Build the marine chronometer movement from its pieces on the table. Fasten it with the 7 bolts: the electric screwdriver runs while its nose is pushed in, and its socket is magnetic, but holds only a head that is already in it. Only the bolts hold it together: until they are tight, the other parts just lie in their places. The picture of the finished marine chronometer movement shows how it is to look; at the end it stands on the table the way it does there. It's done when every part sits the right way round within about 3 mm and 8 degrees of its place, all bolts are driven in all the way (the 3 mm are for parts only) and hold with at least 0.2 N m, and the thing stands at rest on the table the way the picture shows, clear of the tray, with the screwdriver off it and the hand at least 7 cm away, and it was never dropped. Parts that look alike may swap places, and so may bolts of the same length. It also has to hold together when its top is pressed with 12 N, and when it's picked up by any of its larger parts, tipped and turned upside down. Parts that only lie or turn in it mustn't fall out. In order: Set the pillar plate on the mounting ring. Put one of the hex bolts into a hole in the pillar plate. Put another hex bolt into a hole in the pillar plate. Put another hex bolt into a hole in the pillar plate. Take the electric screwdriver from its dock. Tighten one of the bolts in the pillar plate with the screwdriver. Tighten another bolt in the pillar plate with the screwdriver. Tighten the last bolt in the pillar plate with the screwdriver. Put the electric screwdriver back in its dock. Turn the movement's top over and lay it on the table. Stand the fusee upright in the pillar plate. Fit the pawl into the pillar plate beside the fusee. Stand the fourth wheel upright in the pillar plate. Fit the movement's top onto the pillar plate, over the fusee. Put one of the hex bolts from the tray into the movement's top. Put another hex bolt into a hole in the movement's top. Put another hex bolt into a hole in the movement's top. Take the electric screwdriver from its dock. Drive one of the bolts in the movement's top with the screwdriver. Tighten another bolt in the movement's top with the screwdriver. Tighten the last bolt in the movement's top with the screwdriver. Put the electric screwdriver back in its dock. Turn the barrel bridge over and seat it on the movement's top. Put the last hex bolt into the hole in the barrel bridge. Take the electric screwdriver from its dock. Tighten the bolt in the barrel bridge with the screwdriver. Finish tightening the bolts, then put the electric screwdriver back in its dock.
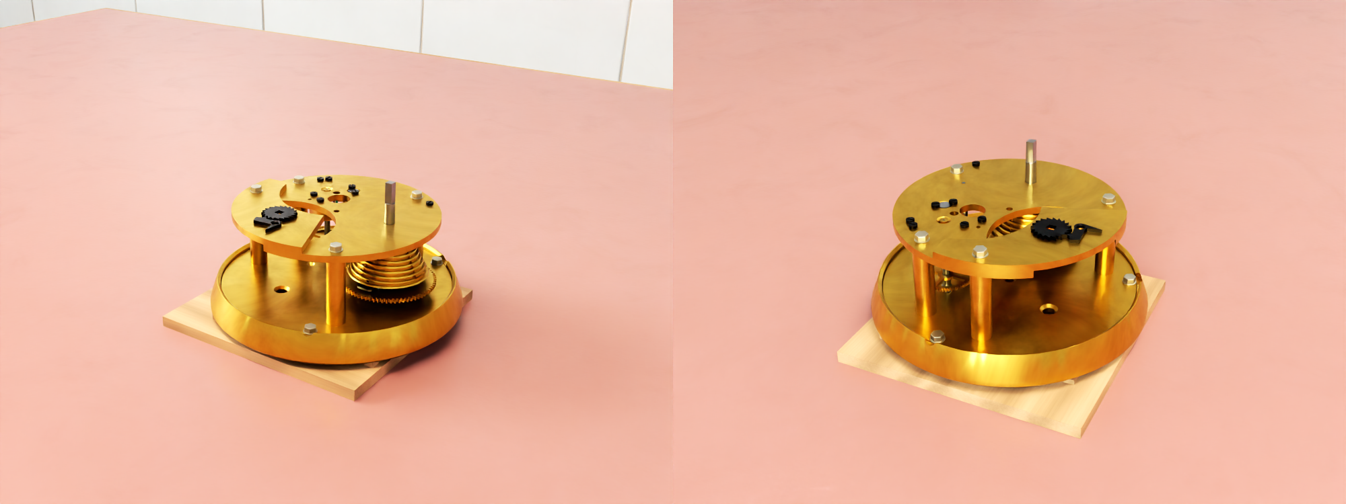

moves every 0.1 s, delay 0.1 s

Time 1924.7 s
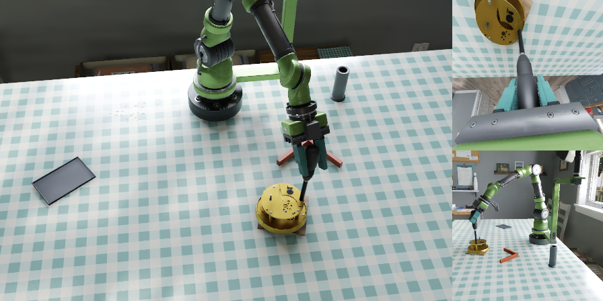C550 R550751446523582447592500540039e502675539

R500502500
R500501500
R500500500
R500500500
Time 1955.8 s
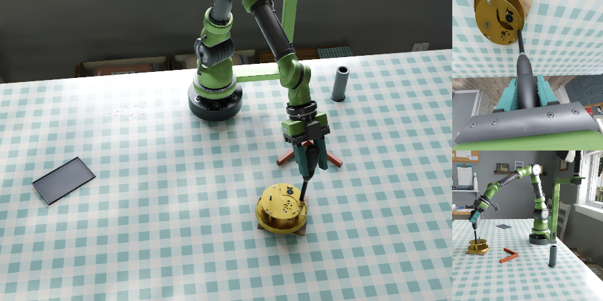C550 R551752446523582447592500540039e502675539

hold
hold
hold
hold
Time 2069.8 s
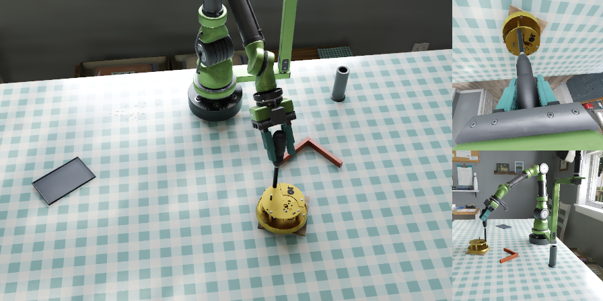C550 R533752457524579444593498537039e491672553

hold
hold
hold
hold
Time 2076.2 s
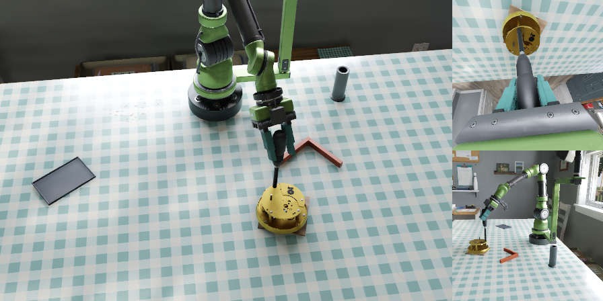C550 R533751457524579444593498537039e490672553

R505489505501497501500
R511485509502495502500
R516487513502491504500
R521490517503488506500
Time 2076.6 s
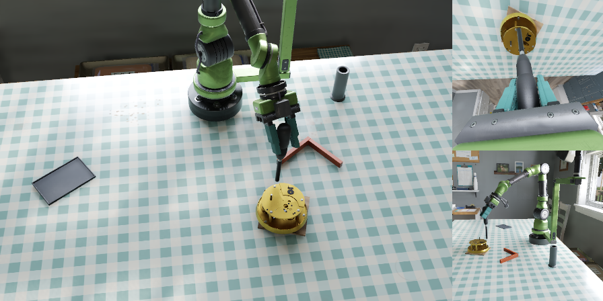C550 R537747461526581448590500545039e489672556

R525493521504486507500
R527496525505484506500
R527497528505483506500
R526496529505483506500
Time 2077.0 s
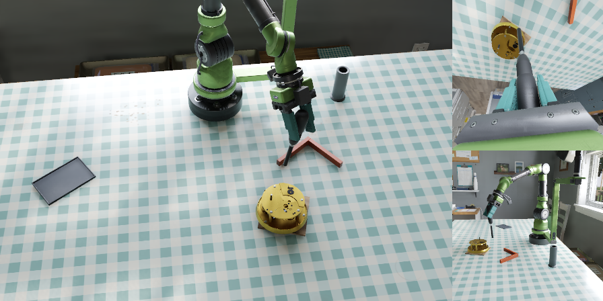C550 R547745470528587458579504562039e490672556

R525495530504483505500
R524495530504483504500
R523496530504482503500
R522497530504482503500
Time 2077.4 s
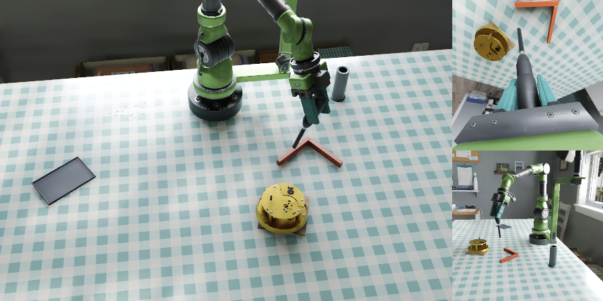C550 R558743483530591471560505580039e490672556

R522497532504482503500
R522496532504482502500
R522495532504482501500
R522495533504482501500
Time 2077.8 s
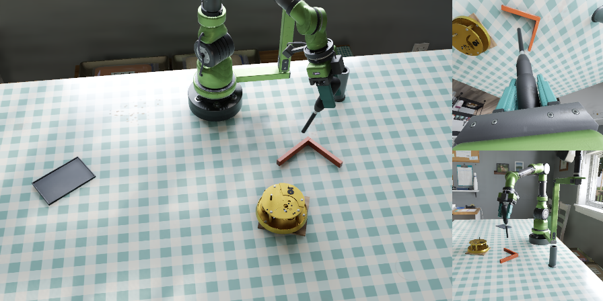C550 R567742497533593486535502594039e491672556

R521495533504482500500
R519496535504482499500
R517496535503482498500
R517496535503482498500
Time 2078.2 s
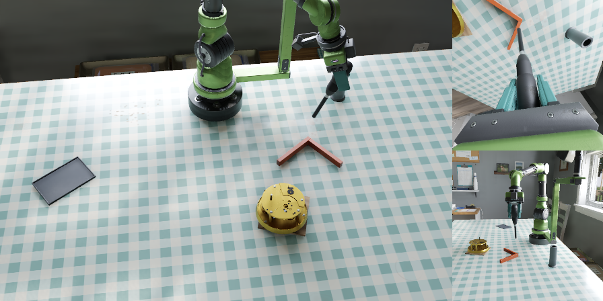C550 R577740514536593502505496600039e492672555

R515495535503482498500
R513495535503482497500
R512495534503483496500
R511495534503483495500
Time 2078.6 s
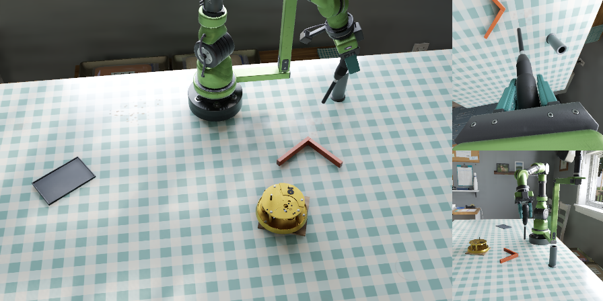C550 R582738527537592514481492598039e493672555

R509495535503483495500
R508495536503483495500
R508495536503483494500
R508495537503483493500
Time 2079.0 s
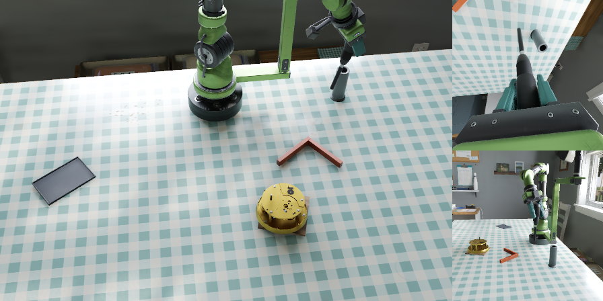C550 R586736543539588528456491589039e493672556

R507494537502483492500
R506494536502484492500
R505495531502487493500
R504495526502489494500
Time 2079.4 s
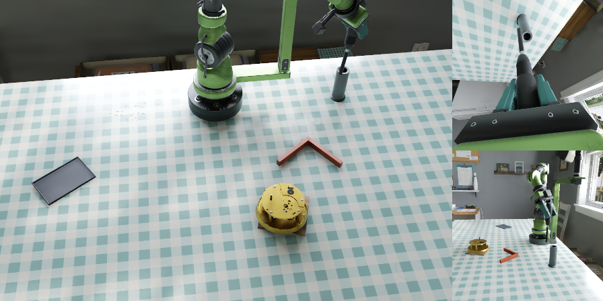C550 R589734559540582541435495575039e493672557

R502496518501492495500
R500498510501495497500
hold
R500499501
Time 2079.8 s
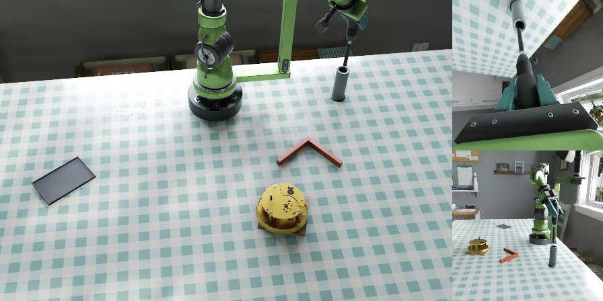C550 R590733566540579547427498568039e492672557

R500499500
hold
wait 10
R499502500
R499506500
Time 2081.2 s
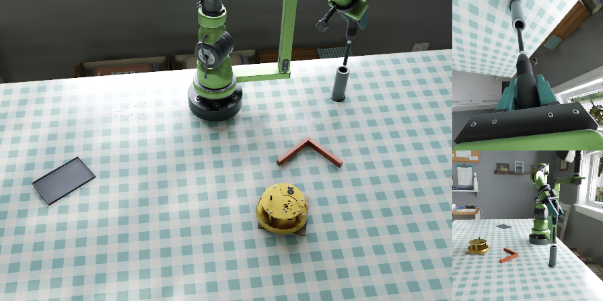C550 R590733566540579547427497568039e493672557

R500510500
R500513500
R500519500
R500524500
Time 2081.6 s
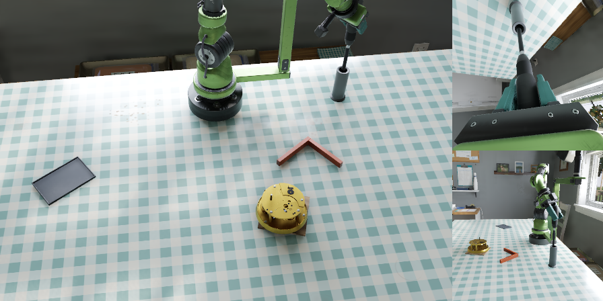C550 R590740566540579547427497568039e494672556

R500528501
R500529500
R500530500
R499527500
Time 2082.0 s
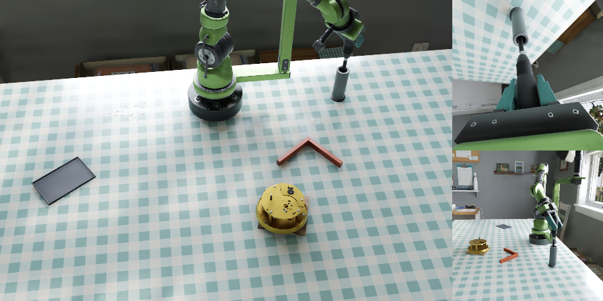C550 R590751566540579547427497568039e497672554

R499522499
R500516499
R500509499
R499505500
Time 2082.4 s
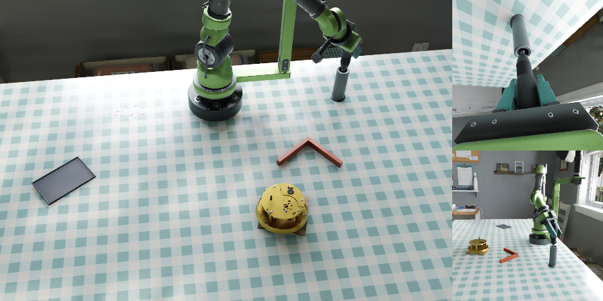C550 R590760566540579547427497568039e502673552

hold
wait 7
R500500499
R500501499
R500503500
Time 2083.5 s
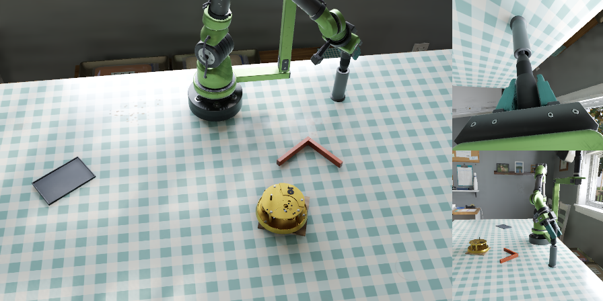C550 R590761566540579547427497568039e503673552

R500505500
R499507500
R499507499
R499507500
